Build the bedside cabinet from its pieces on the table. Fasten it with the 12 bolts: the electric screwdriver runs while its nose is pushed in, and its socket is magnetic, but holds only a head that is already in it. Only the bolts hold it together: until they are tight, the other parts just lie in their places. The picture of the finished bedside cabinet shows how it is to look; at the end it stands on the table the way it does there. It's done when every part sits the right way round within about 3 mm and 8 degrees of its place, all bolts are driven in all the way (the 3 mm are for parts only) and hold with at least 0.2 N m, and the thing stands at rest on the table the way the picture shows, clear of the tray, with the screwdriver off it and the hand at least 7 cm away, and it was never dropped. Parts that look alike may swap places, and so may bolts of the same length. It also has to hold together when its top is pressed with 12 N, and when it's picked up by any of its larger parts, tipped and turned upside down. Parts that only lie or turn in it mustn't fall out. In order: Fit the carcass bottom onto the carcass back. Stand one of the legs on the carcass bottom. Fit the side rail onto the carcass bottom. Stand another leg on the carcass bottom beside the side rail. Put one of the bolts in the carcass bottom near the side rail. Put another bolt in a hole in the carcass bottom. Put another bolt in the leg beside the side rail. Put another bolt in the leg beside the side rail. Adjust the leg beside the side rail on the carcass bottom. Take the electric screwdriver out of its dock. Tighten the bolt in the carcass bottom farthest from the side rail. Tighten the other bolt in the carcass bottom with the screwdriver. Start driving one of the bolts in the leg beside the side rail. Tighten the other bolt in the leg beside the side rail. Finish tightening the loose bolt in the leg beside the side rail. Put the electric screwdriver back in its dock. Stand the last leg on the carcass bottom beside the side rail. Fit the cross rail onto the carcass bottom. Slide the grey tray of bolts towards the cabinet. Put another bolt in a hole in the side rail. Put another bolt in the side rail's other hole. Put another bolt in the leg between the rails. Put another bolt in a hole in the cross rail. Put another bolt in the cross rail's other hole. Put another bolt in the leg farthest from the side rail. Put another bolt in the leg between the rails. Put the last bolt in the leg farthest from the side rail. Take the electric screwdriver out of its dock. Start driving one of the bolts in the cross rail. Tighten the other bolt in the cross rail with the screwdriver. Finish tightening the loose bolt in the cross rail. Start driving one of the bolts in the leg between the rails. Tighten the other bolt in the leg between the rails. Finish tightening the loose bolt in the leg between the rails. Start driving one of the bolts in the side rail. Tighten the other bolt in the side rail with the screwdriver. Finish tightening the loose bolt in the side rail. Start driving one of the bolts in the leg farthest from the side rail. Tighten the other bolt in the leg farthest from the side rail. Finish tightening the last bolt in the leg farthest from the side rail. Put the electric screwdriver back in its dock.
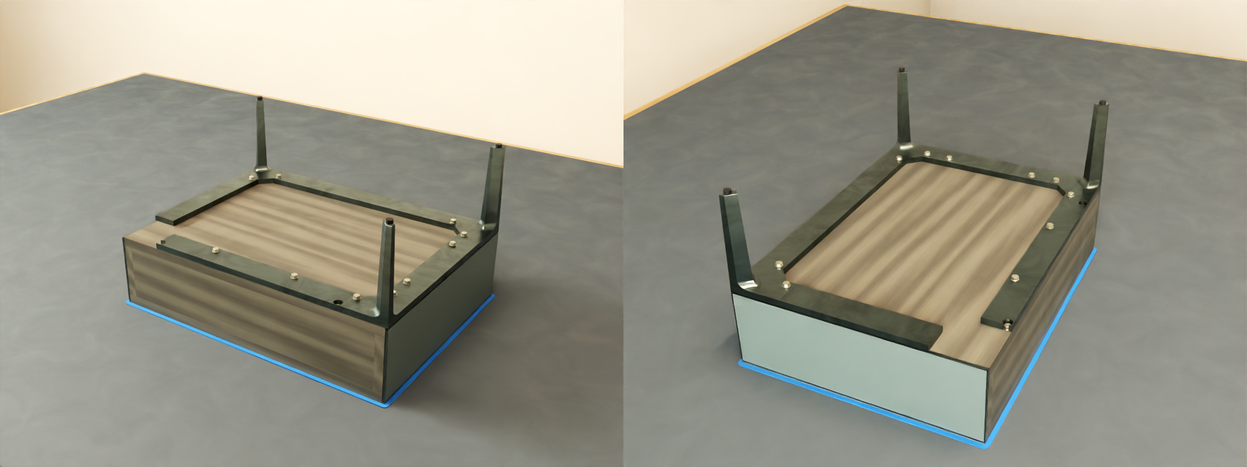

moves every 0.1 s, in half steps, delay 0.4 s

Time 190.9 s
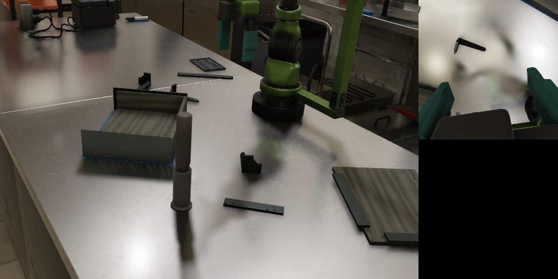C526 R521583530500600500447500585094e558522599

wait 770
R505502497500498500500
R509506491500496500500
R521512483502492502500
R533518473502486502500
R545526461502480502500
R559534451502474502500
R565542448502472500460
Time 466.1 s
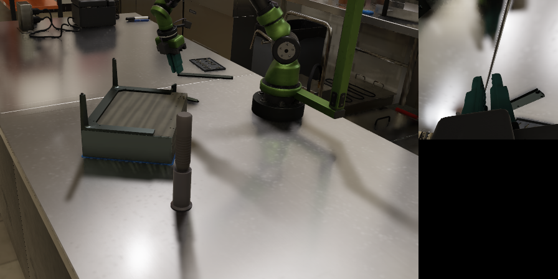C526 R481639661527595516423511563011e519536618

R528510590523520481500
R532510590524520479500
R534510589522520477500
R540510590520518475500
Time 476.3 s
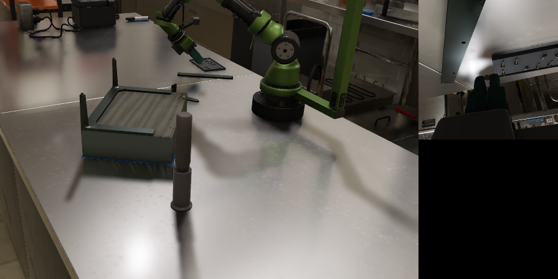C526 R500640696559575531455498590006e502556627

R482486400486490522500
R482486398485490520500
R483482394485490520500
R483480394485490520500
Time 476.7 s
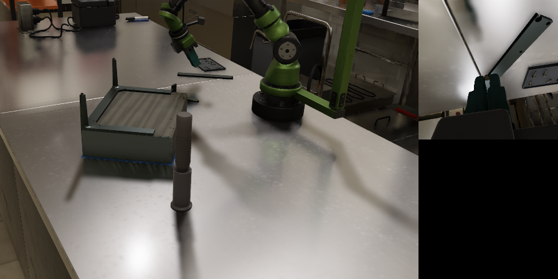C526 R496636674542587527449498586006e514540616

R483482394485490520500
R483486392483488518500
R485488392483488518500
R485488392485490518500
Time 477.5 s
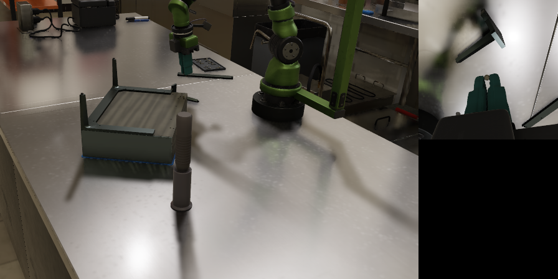C526 R490630628511599510436499577006e541524608

R493490392486490514500
R493490392486490514500
R495492392486490514500
R495494392486490512500
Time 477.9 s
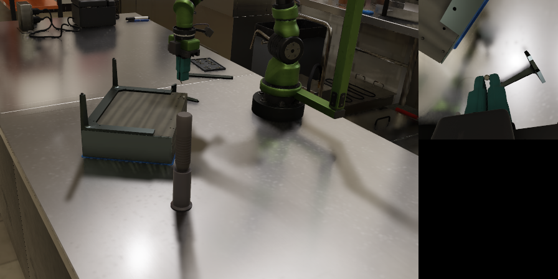C526 R487628608500600501431499572006e549522607

R495496392486492512500
R497500392486492510500
R499504392486492510500
R501506395488492510500
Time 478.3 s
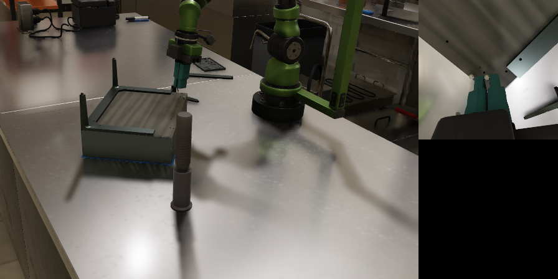C526 R486625581489599489425499566006e552522606

R501508395488492510500
R500508397489492508500
R501508407489494506500
R503510421491496505500
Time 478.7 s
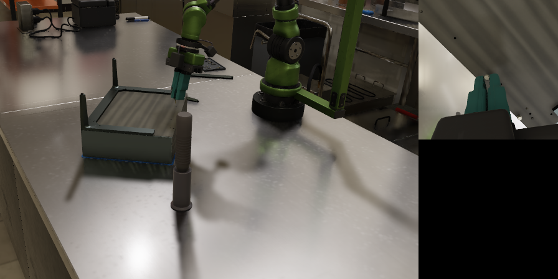C526 R486626558483596479421500562006e550523601

R501508443493498505500
R502504462495498503500
R501502480
hold
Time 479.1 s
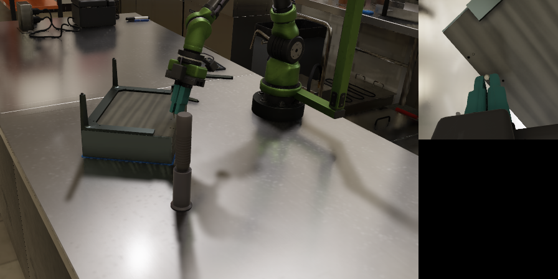C526 R487627537479593471418500558006e545525594

hold
hold
hold
hold
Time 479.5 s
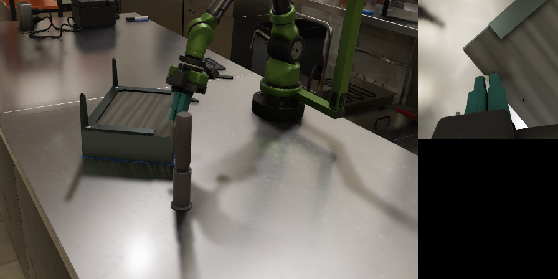C526 R487628530478592468418500557006e544527590

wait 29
R498504498
R498506498
R500508500
R502508502
R500506500
R500504500
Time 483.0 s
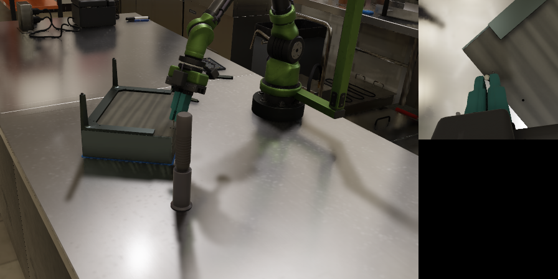C526 R487629530478592468418500557006e543527590

R500504500
Re503500492
hold
hold
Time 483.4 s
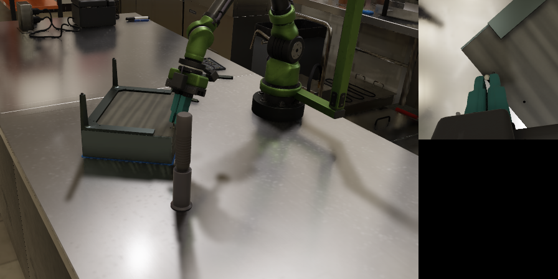C526 R487630530478592468418500557006e543527589

hold
hold
hold
hold
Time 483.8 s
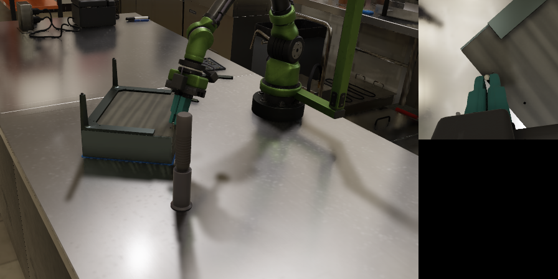C526 R487631530478592468418500557006e543527588

R500500500500500500514
R500500500500500500506
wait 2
R500500500
hold
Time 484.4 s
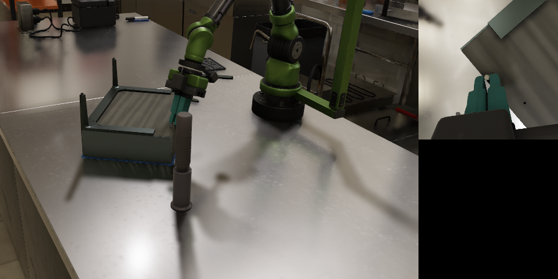C526 R487631530478592468418500557006e543527588

hold
hold
hold
hold
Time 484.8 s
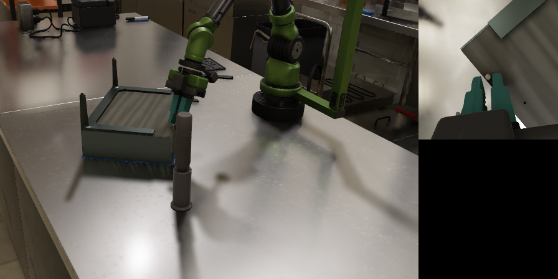C526 R487631530478592468418500557012e543527588

hold
hold
hold
hold
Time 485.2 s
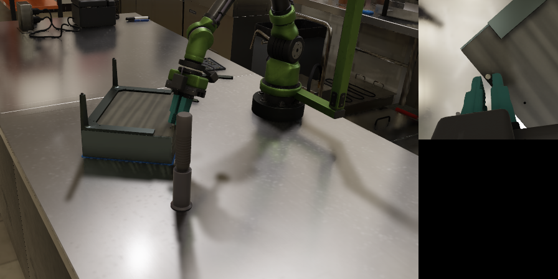C526 R487631530478592468418500557012e543527588

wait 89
R500498500
R502490500
R503482507
R503478519502498498500
R506478537507498497500
R513480559509500495500
R517484582509500493500
R519492598509500491500
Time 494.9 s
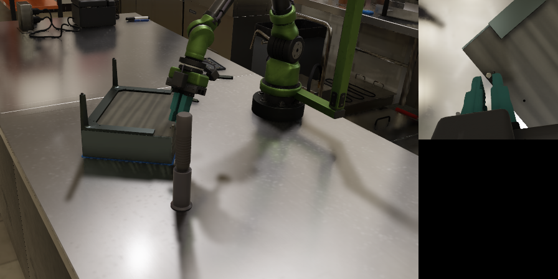C526 R487629530478592468418500557012e544527589

R519498608512500490500
R520500613512500490500
R518502614512502488500
R519504610512504488500
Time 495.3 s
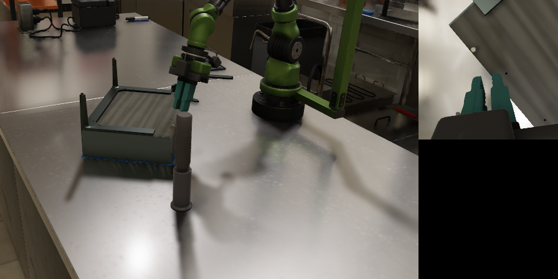C526 R490624542481594473417499556012e549524597

R519504608512504488500
R517504608510506487500
R513504609510506485503
R513504609510506485500
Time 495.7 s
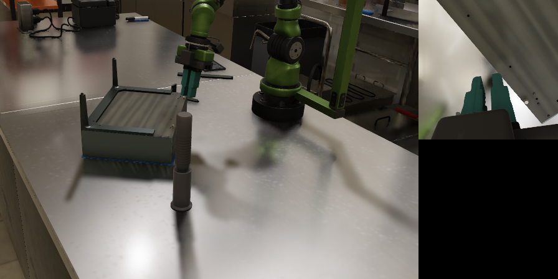C526 R493624566488597480418501557012e556521606

R513506609510508485500
R513506609508510485495
R511506609508510485500
R509508609510510485500
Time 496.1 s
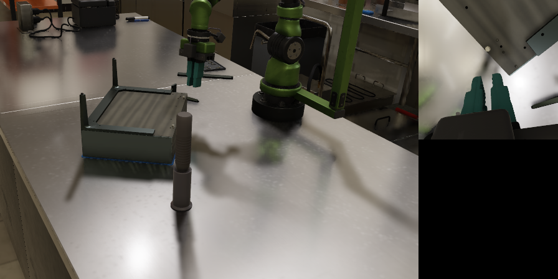C526 R497625586495599487420504560012e559521610

R509512609510510485506
R509514611511512483500
R509514611511512483500
R509514611511512483500
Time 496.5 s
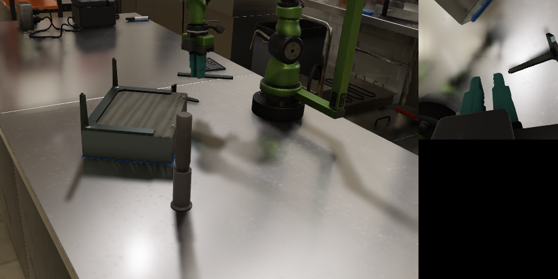C526 R499626612506600494425509566015e557521611

R509514609511512483500
R507514606511514482500
R507514606513512482500
R507514606513512482500
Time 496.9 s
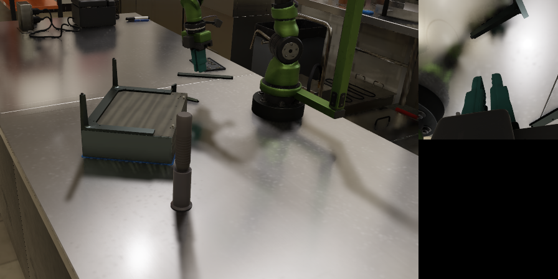C526 R501629636518598499432513572011e546523611

R506516604515512480500
R507520605517512481500
R509522605518512479500e426564535
R509522607518512477500
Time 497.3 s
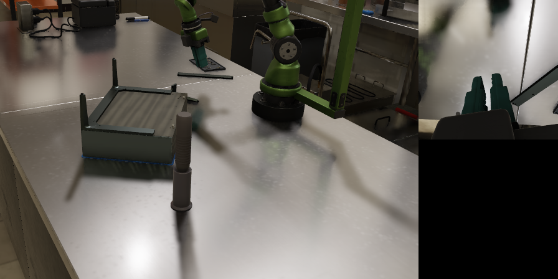C526 R502631656529596504440515579011e530529615

R507522606520510477500
R510522603522508477500
R512522599524506476500
R513524597525506474500
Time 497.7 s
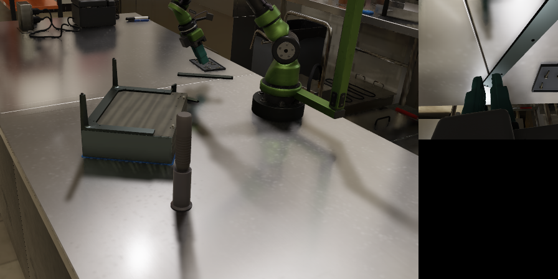C526 R504636682546588511451514586011e514541622

R514522589523504473500
R512518575520502477500
R509514558517500482500
R504510537512500488500
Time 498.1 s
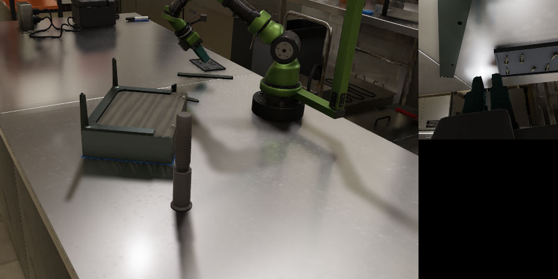C526 R506640704562576520460509591011e502558632

R501506520507500493500
R501502508
hold
hold
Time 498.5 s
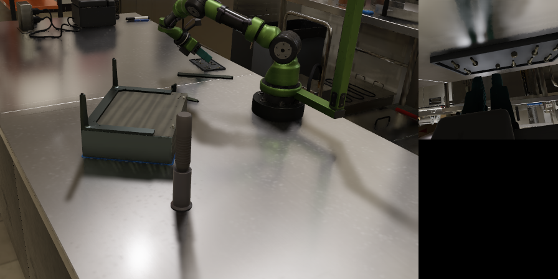C526 R509644721574561528463502593011e497576641

hold
hold
hold
hold
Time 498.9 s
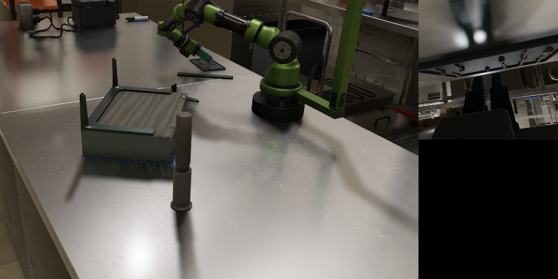C526 R509645723576557530463500593011e497579643

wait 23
R502502500
R506504503500502500500
R510508504
R515512506500504500500
R517514507
R515512506
R510508504
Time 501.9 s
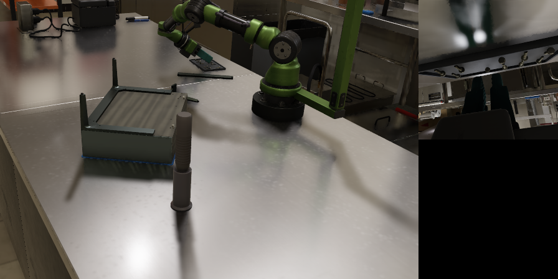C526 R510646723576557529464500593011e497580643

R506504503
hold
R502502500
R500502498500500500489
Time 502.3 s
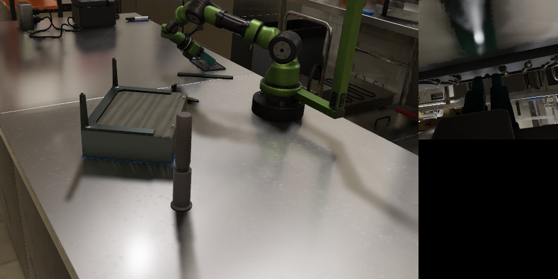C526 R513648725577557528465500594011e497581645

R500502498
hold
hold
hold
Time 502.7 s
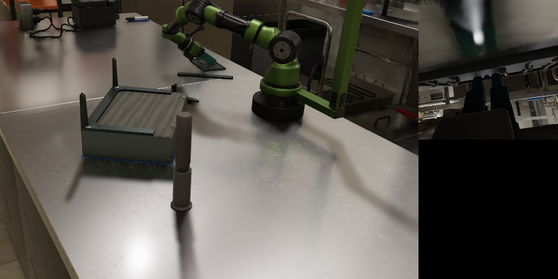C526 R514649725577557528465500594011e497581645

hold
hold
hold
hold
hold
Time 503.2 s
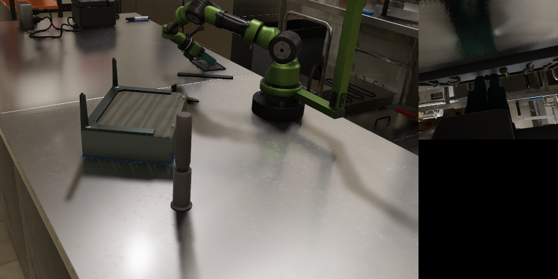C526 R514649725577557528465500594006e497581645

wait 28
R500498500
R500494500
R494484497500500502500
R485476490497498504500
R472474475495496507500
R455478462492492511500
R440484446487490516500
R428492430482490521500
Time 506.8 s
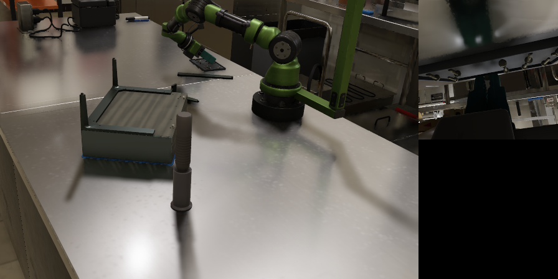C526 R513646724576558528465500594006e498580645

R424496419478492525500e504454460
R425496415478492525500
R429496412476490524500
R433496410476490524500
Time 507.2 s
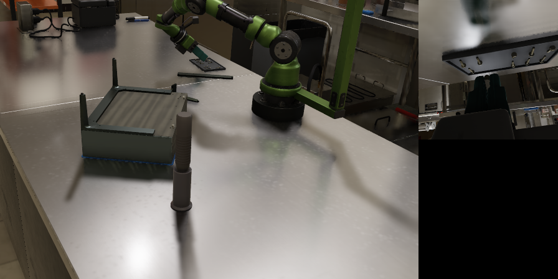C526 R502642715568567528459503591006e498571639

R438494407476490522500
R442490406476488521500
R444486408476488521500
R442484408476488521500
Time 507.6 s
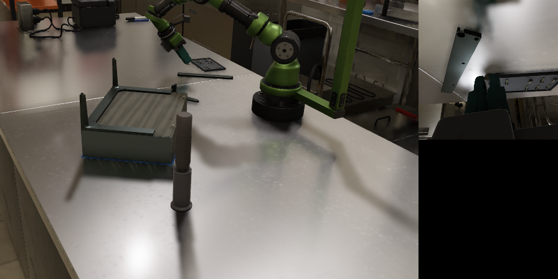C526 R487641696553583520451510587006e500561631

R444482406476486521500
R449480401477486519500
R455476402479484519500
R459476402479484519500
